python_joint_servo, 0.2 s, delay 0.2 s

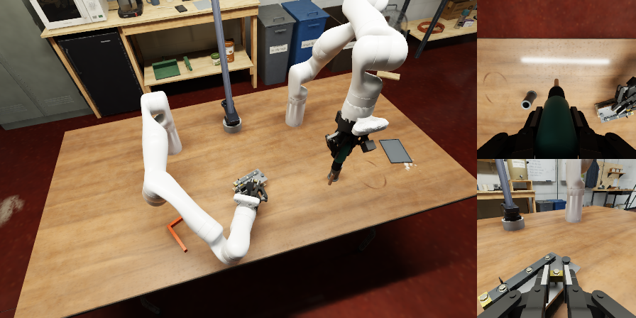R joints -2 95 -66 43 5 104 115, 448 -15 85, -84 49 -21, 50 86 0, 16. L joints -10 34 -42 62 23 90 153, 572 230 333, 1 0 -100, 0 -100 0, 35. Camera 1001 -186 923, -64 13 -76, 26 96 -5
right.servo_j([-0.043, 1.666, -1.155, 0.752, 0.089, 1.817, 1.999])
right.gripper.move(0.016)
left.servo_j([-0.170, 0.602, -0.741, 1.086, 0.399, 1.575, 2.671])
left.gripper.move(0.035)

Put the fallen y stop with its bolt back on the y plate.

right.servo_j([-0.041, 1.674, -1.151, 0.748, 0.092, 1.816, 2.006])
right.gripper.move(0.000)
left.servo_j([-0.169, 0.602, -0.741, 1.082, 0.399, 1.579, 2.671])
left.gripper.move(0.026)
